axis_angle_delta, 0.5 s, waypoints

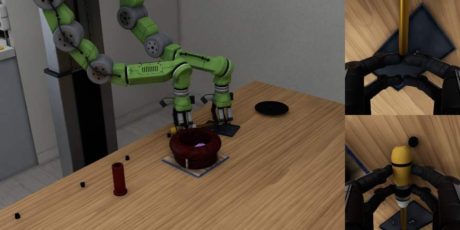R 404 128 41, 1 0 -100, -87 49 -1, 22, tips 19 -20 145, 18 18 145, -18 19 145, -18 -19 145. L 488 276 29, 0 0 -100, -87 50 0, 1, tips 18 9 130, 18 -8 130, -18 -7 129, -18 8 129. Base. Camera 1526 -1045 883, -64 64 -43, 72 69 -4

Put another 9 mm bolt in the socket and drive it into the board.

right position: -0.8 -1.5 0.0; rotation: -0.15 -0.81 0.56 0.3; gripper: 0.8; thumb: 0.0 2.7 -1.3; index: -0.1 -4.0 -2.4; middle: -0.1 -4.0 -2.5; ring: -0.1 4.1 -2.5
left position: 0.0 0.0 0.0; rotation: 0.41 -0.09 -0.91 0.5; gripper: 0.3; thumb: 0.0 0.1 0.1; index: 0.0 -0.2 0.0; middle: 0.0 -0.2 0.1; ring: 0.0 0.1 0.1
base: 0.0 0.0 0.0
